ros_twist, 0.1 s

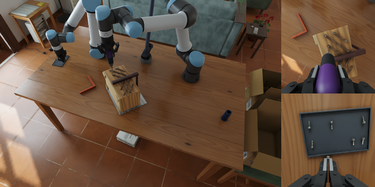R 293 -662 48, -7 -4 -100, -100 -1 7, 2. L 427 -107 389, 0 0 -100, -50 87 0, 35. Camera 1204 375 1169, -57 -20 -80, -34 94 0

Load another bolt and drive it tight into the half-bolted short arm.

right_twist: {linear: {x: 0.075, y: 0.155, z: 0.036}, angular: {x: -0.25, y: 0.44, z: -0.46}}
right_gripper: {position: 0.000}
left_twist: {linear: {x: 0.177, y: 0.010, z: 0.091}, angular: {x: 0.00, y: 0.00, z: 0.00}}
left_gripper: {position: 0.026}
